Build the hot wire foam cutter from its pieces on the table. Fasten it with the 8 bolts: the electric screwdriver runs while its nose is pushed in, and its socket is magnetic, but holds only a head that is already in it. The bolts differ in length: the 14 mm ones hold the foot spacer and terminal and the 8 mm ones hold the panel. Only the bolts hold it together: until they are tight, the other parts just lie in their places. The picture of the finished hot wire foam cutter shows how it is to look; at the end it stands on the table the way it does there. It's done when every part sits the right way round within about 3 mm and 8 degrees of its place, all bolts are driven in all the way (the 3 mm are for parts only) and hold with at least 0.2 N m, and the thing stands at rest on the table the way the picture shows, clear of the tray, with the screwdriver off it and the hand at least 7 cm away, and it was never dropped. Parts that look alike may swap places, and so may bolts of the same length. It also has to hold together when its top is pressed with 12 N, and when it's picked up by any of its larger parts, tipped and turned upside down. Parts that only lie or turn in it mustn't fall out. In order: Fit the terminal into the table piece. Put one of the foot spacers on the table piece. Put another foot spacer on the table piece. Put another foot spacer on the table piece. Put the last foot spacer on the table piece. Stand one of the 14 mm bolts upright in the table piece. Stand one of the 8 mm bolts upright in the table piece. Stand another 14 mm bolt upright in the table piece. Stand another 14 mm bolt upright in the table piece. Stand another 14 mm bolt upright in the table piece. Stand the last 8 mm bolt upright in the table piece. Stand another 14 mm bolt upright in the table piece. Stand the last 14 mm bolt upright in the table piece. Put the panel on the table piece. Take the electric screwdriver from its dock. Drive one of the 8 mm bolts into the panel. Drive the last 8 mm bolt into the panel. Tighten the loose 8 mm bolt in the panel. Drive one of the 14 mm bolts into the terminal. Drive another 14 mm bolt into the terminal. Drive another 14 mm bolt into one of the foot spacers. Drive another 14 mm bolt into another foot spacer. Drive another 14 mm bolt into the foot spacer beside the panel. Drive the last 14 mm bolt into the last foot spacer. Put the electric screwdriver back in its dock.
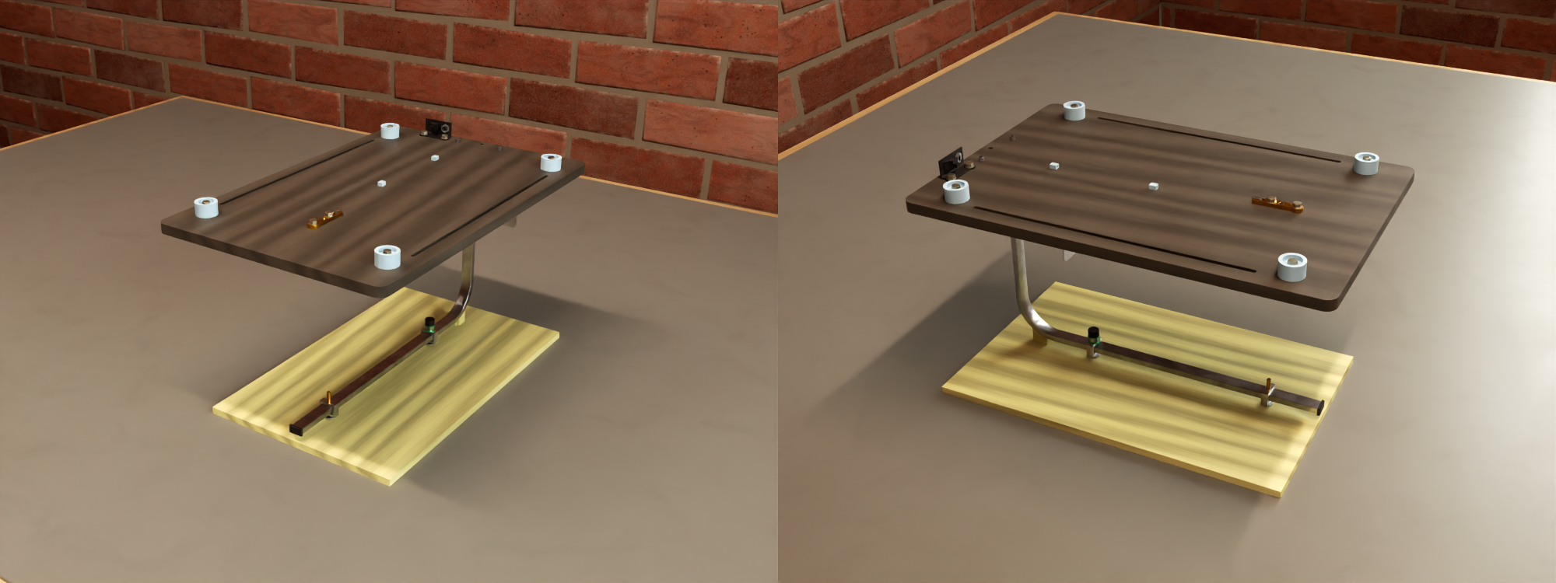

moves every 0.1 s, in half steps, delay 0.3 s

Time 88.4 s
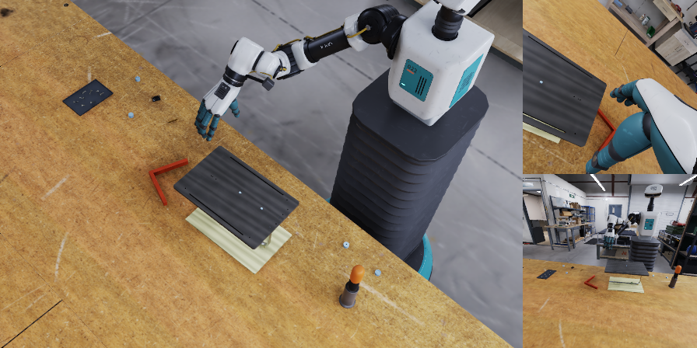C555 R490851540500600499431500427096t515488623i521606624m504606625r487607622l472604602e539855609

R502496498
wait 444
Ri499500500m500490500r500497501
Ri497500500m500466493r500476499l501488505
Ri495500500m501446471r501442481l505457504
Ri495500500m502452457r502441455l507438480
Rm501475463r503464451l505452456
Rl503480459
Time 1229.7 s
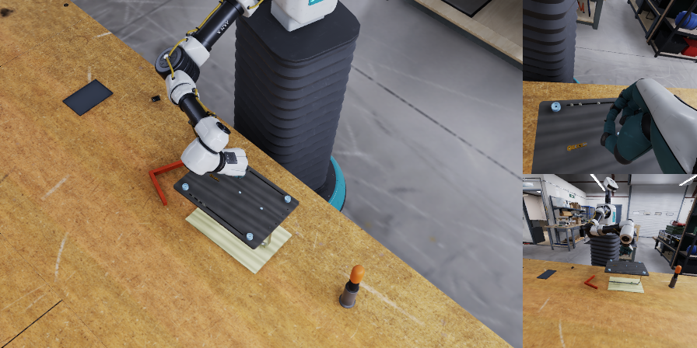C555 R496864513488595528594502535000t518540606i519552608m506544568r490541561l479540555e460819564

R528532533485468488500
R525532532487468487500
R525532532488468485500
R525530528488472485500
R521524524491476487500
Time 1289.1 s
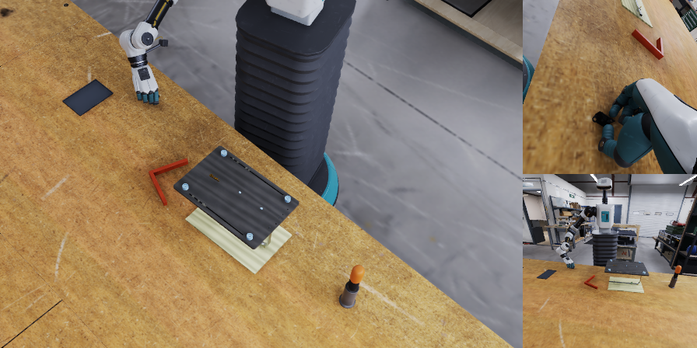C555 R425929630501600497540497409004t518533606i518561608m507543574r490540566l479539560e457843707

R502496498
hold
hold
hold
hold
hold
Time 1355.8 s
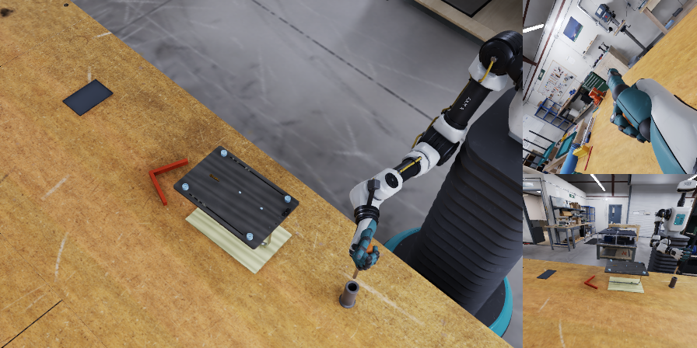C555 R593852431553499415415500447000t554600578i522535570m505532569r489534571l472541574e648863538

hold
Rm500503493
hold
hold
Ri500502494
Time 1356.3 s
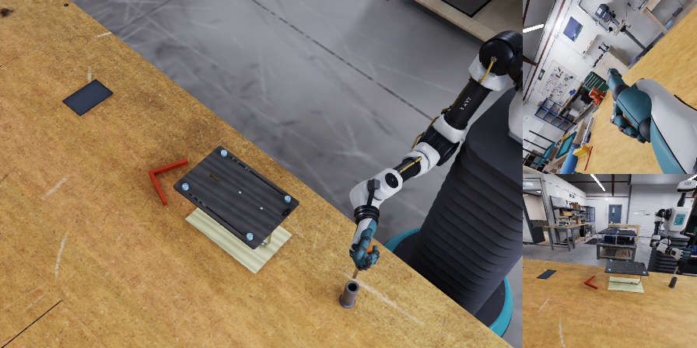C555 R593852431553499415415500447000t554600578i522534569m505532569r489533570l472541574e648863538

hold
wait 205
R500492502r500501496
R484472516502502502500i500502495m501503495
R465448534504504502500i500502496r500501497
R449434546504506502500
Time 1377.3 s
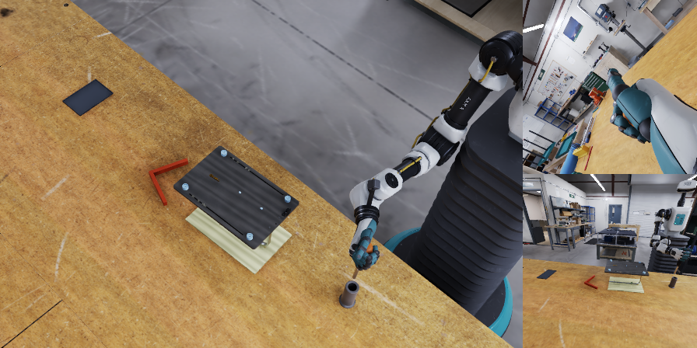C555 R593852431553499415415500447000t554600578i522534569m505532569r489533570l472540573e648863538

R439434549504506502500
R437432549504508502500m500503496
R437428551504508502500i500502496r500501497
R439426553502510502500
R441424552502510502500
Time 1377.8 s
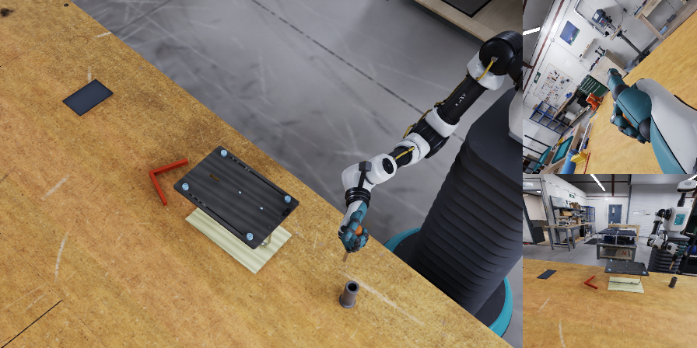C555 R583841439551501414414501449000t554600578i522534569m505532569r488533570l472540573e640861544

R441428552502510502500t501500500
R437428553500510502500
R435432553500510502500t502500500
R435432553500510502500i500502496
R437432551500510502500
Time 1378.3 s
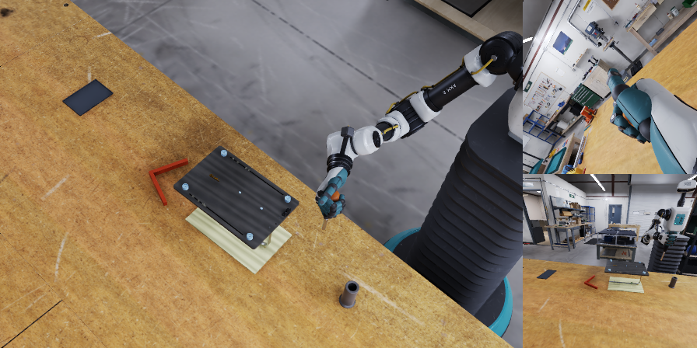C555 R566824452544503410410501456000t554600578i522534570m505532569r488533570l472540573e624853556

R437432551500510502500
R437430551500512502500
R441430550500512502500t501499500
R450440543498510502500
R461450532498508502500
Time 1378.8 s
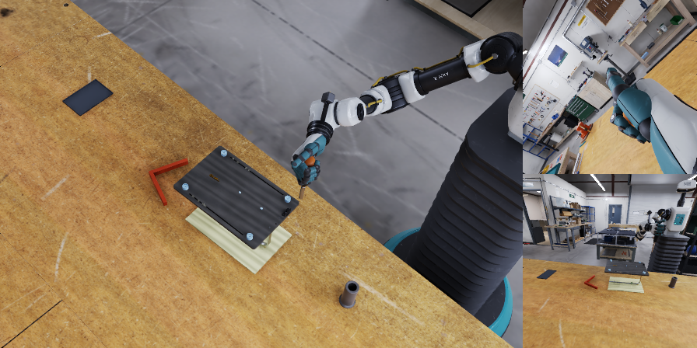C555 R549808466536503407407500464000t556599578i522534570m505532569r488533570l472540573e612840567

R470460525
R480468520500504500500
R491480513
hold
R504494500
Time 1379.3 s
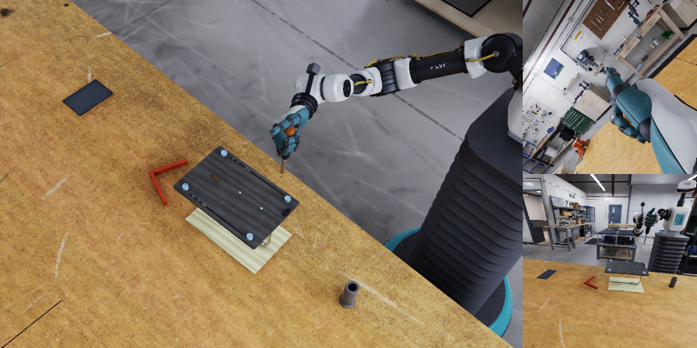C555 R535795476529502404404499471000t557599578i522534570m505532569r488533570l472540573e605830572

hold
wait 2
B503498496
B511493483
B521486467
B530480454
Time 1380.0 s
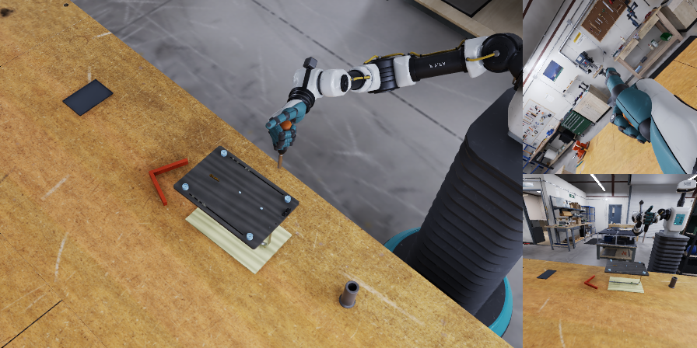C555 R534793477528501404404499472000t557599578i522534570m505532569r488533570l472540573e604829572

B535476447
B535476446
R504496498502500502500 B530479453
B522485466
B511493483
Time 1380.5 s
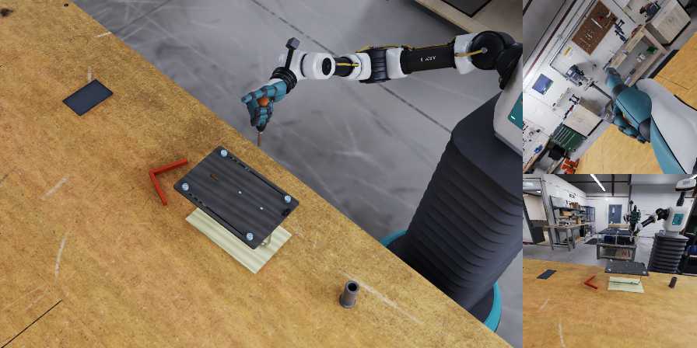C555 R515793498515501401401499485000t557599578i522534570m505532569r488533570l472540573e597829582

hold
hold
hold
hold
hold
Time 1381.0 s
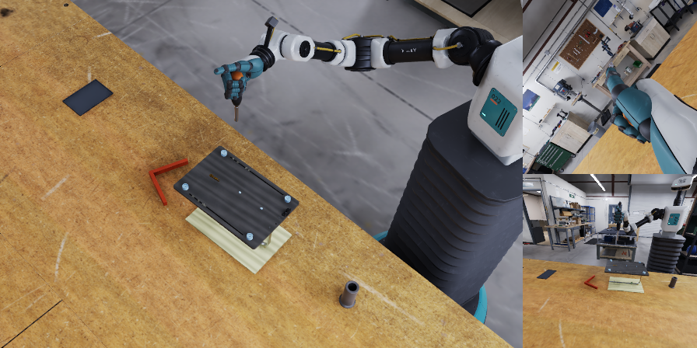C555 R502793516505502400400499495000t557599578i522534570m505532569r488533570l472540573e593829593

hold
hold
hold
hold
R506494497
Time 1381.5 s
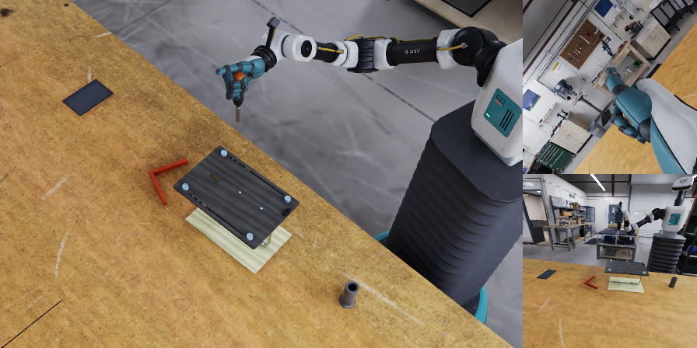C555 R501793515505501400400499495000t557599578i522534570m505532569r488533570l472540573e593829591

hold
hold
R504502500
R504514500e501516506
R504530500e498532504
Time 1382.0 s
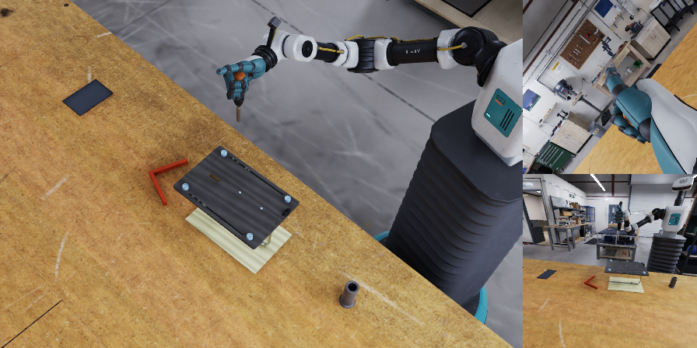C555 R502793515505502400400498495000t557599578i522534570m505532569r488533570l472540573e593829591

R504546498e496550504
R502550498e497556506
R504556500e495562509
R504564500e495570511
R504568500e493578511
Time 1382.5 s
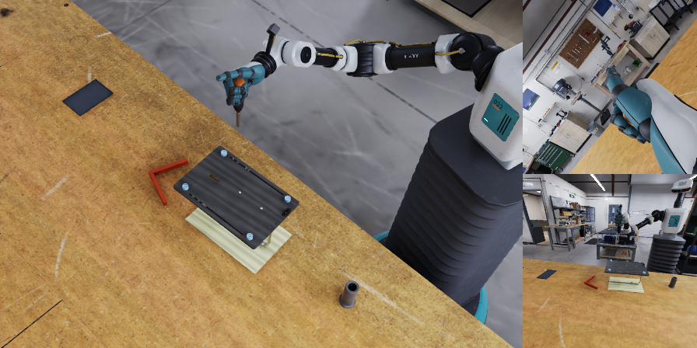C555 R502800515505502400400499495000t557599578i522534570m505532569r488533570l472540573e593835592

R504568500e489582513
R504564500e486584516
R506560499e482584518
R506548499e480580520
R504536502e478570520
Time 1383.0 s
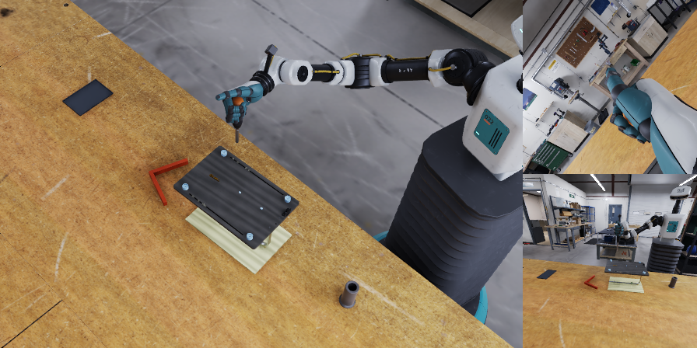C555 R502817515504502400400499496000t557599578i522534570m505532569r488533570l472540573e594849593

R504524502e478558520
R506510501e480544518
R506496501e484528516
hold
hold
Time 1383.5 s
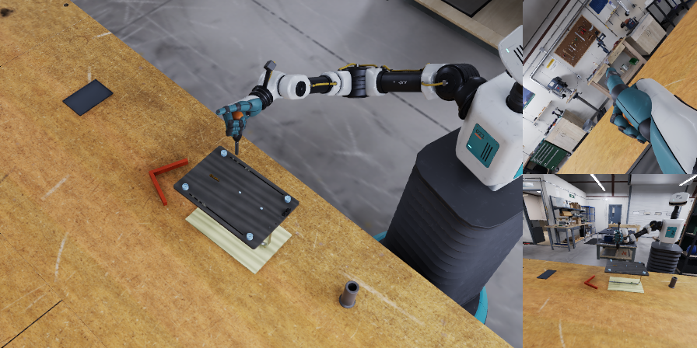C555 R502831515504501400400499496000t557599578i522534570m505532569r488533570l472540573e593861595

hold
hold
hold
R502500498i500502501m500502501r500502501l500501499
R501504492t501500501i500502500r500502500
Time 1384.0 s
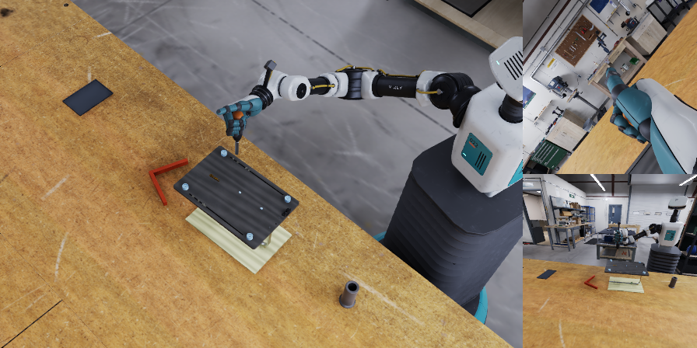C555 R502830515505502400400498495000t557599578i522534570m505532569r488533570l472540573e591864597

R503508486500498500500
R503510488t500501500i500501498
R503510494t498501499
R504506498
Rt498500500i500501491m501502490r500500493l500498498
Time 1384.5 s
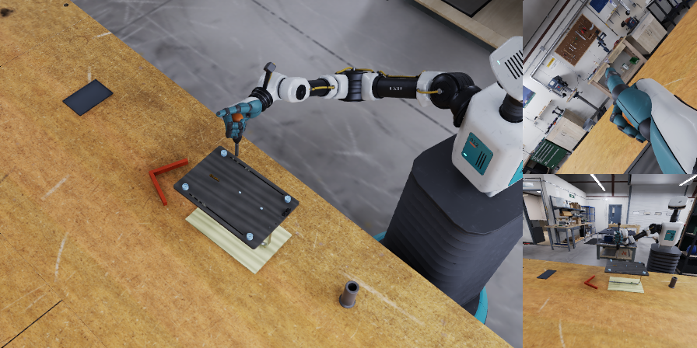C555 R502832514505501400400499495000t558598579i522535572m505533572r488534572l472541574e591866595

Rt498500500
hold
hold
Rl500500498
Ri500502494m500503493
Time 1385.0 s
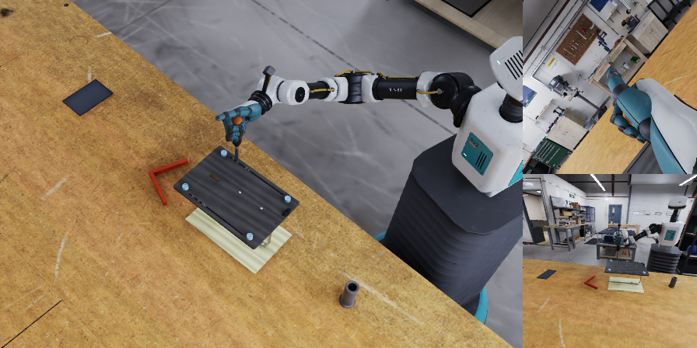C555 R502833513506501400400499494000t556599578i522534569m505532568r488533570l472540573e591867594

hold
Rr500501495
hold
hold
hold
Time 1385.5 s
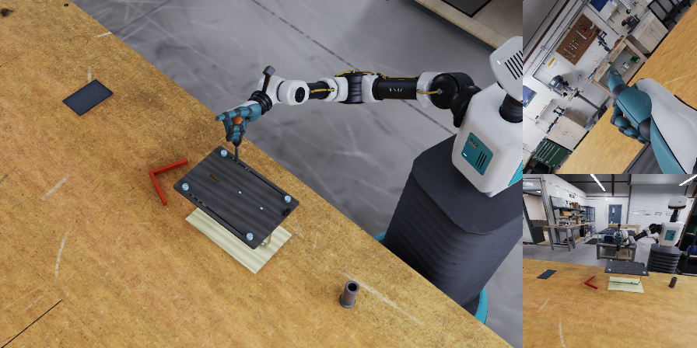C555 R502833513506501400400499494000t555600578i522533568m505531567r488532569l472540572e591867594

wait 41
R504494500
R509494511494500501500
R514494523486500501500
R514502521
R509512509496500502500i500502494
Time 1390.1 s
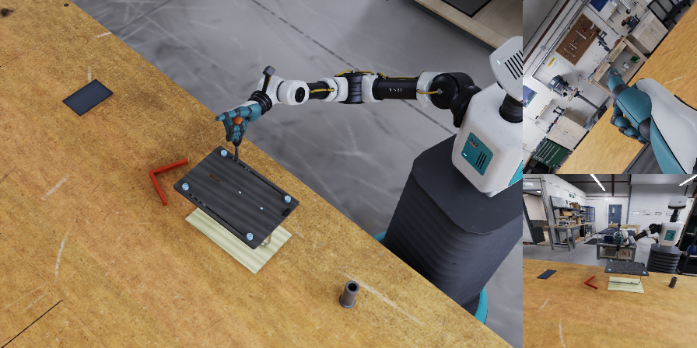C555 R502833513506500400400499494000t555600578i522533568m505531567r488532569l472540572e591867594

R504512500
hold
Rl500500499
hold
hold
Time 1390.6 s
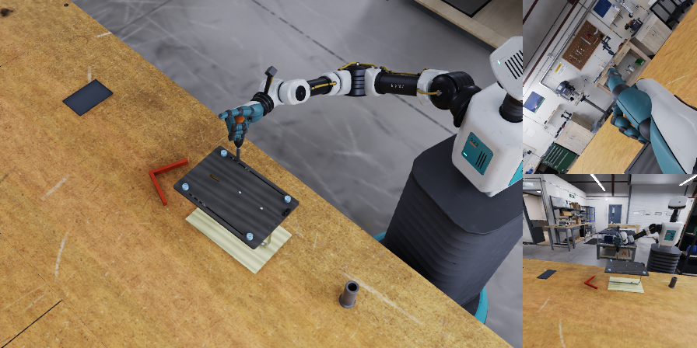C555 R503836517505494400400497495000t555600578i522533567m505531567r488532569l472539572e595864601

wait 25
R504496498
R504500498
R504504498
R506506497
R506506497
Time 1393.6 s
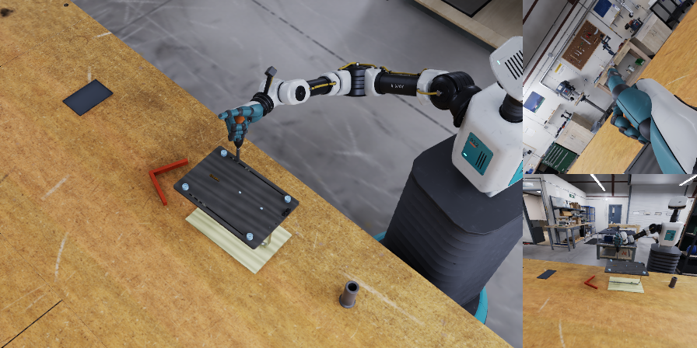C555 R503836517505494400400497495000t555600578i522533567m505531567r488532569l472539572e595864601

R504508496
R502508496
R502506496
Rm500503493
hold
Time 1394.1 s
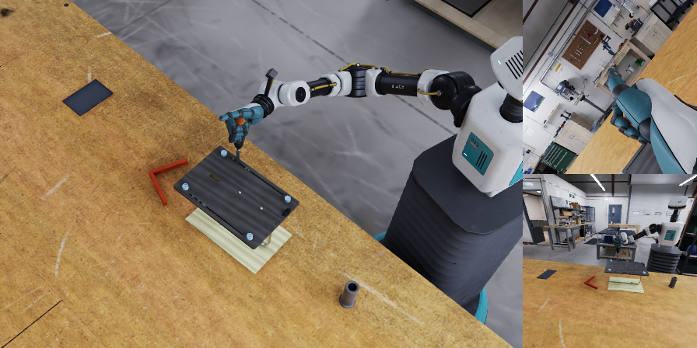C555 R504838516506495400400496495000t555599578i522533567m505531567r488532569l472539572e595865601

R504502496
R504504496
hold
Rr500501495
hold
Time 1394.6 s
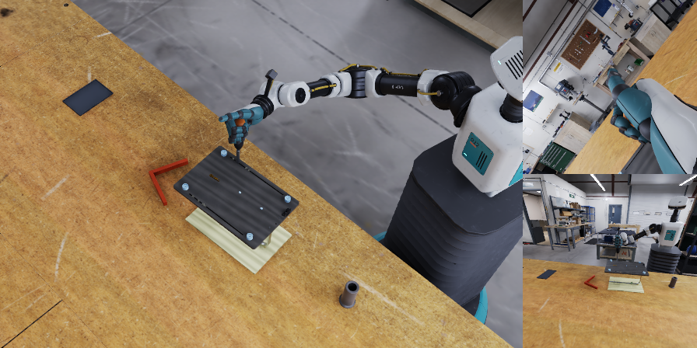C555 R504838516505495400400497495000t555599578i522533567m505530566r488532568l472539572e595866600

hold
Rt502500500
Rt505498501
Rt507497501l500500499
Rt507497501
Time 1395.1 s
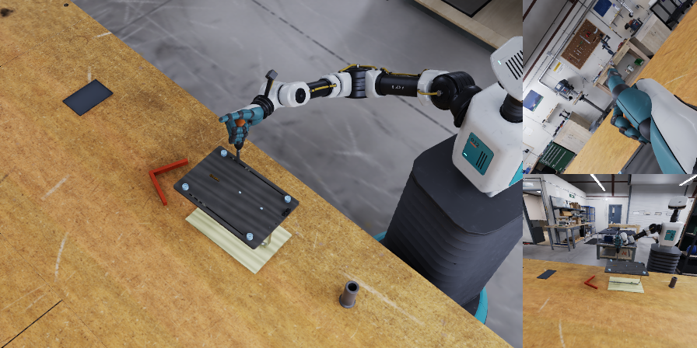C555 R504838516505495400400497495000t555599578i522532567m505530566r489531568l472539572e595866600

R502502498
R502498502
R502492504
R502486502
R504480500l500500498
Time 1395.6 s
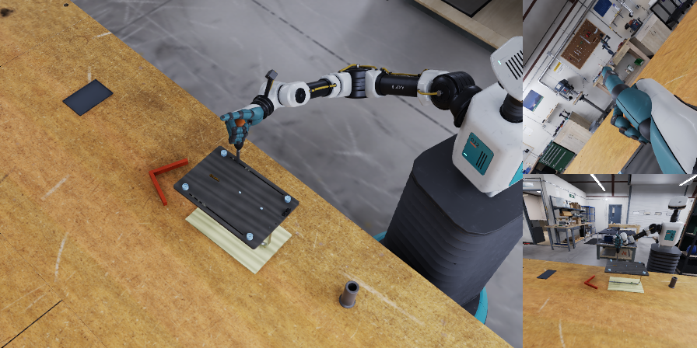C555 R504838516506495400400497495000t564596579i522532567m505530566r489531568l472539572e595866600

R504472498
R506472497
R506480497
hold
hold
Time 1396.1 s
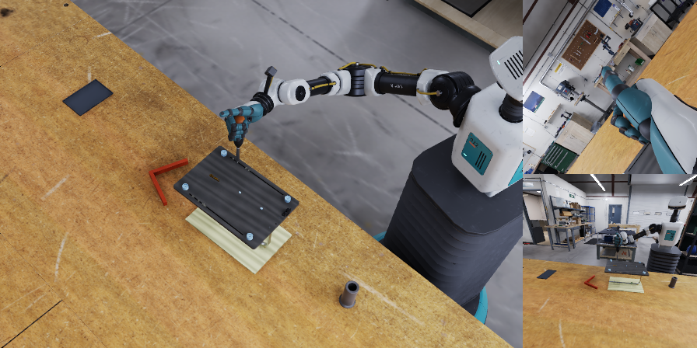C555 R503835517506494400400497495000t564596579i522532567m505530566r488531568l472539572e594864601

hold
hold
hold
hold
hold
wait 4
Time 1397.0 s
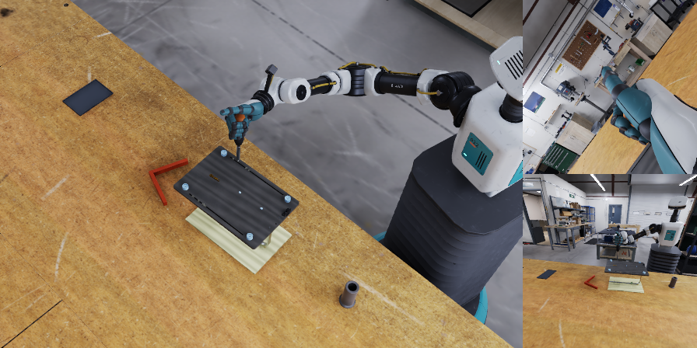C555 R503834516506494400400497495000t564596579i522532567m505530566r488531568l472539572e594864601

hold
hold
hold
hold
hold
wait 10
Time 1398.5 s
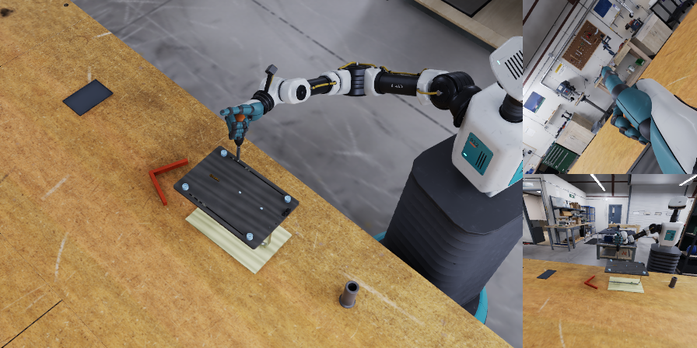C555 R503834516506494400400497495000t564596579i522532567m505530566r488531568l472539572e594864601

hold
hold
hold
hold
hold
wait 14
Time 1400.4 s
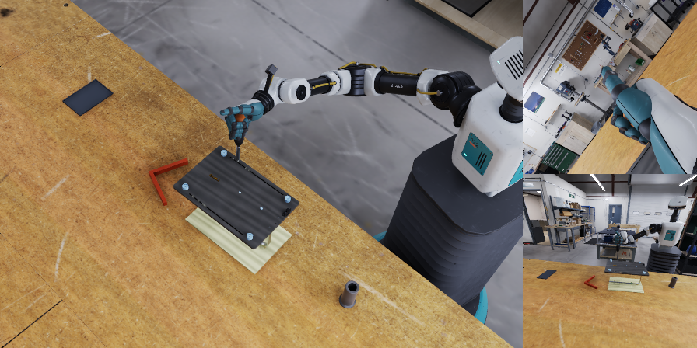C555 R503834516506494400400497495000t564596579i522532567m505530566r488531568l472539572e594864601

hold
hold
hold
hold
hold
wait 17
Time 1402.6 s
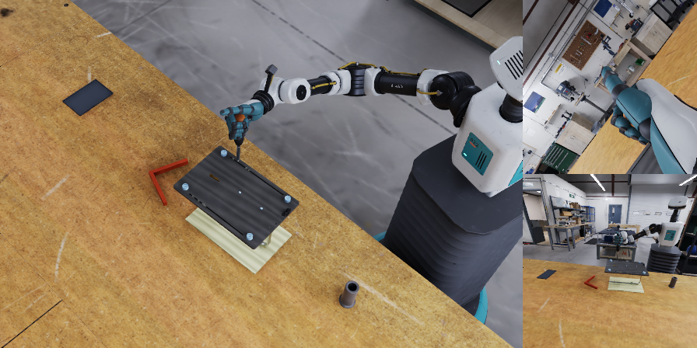C555 R503834516506494400400497495000t564596579i522532567m505530566r488531568l472539572e594864601

hold
hold
hold
hold
hold
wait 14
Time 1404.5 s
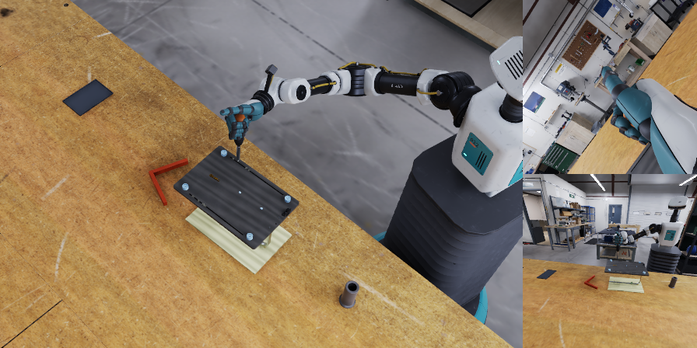C555 R503834516506494400400497495000t564596579i522532567m505530566r488531568l472539572e594864601

hold
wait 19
R513488491502498500500
R531474471502492500500
R549464451502486498500
R566464435504482498500
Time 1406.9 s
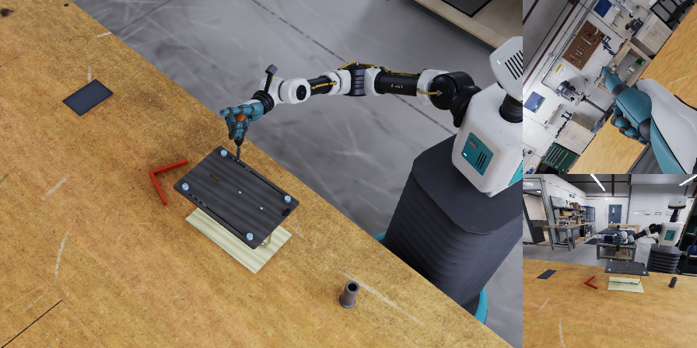C555 R503834516506494400400497495000t564596579i522532567m505530566r488531568l472539572e594864601

R573470428504480500500
R575476426502480502500
R575482428502484502500
R577486430502486500500
R581492429502488500500
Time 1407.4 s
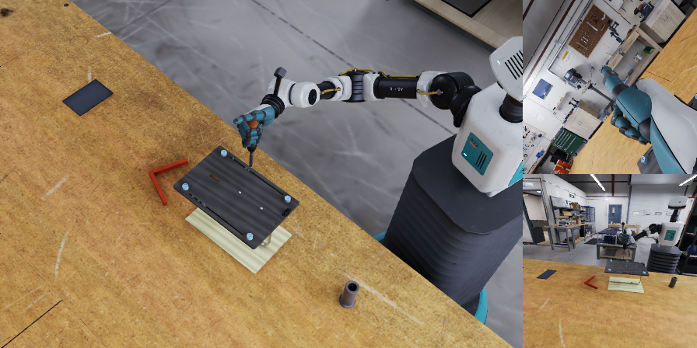C555 R516828505517495402401499483000t564596579i522532567m505530566r488531568l472539572e593868595

R585500427500490502500
R578506435498492502500m500504493
R561508449498494502500
R543508465
R528508477
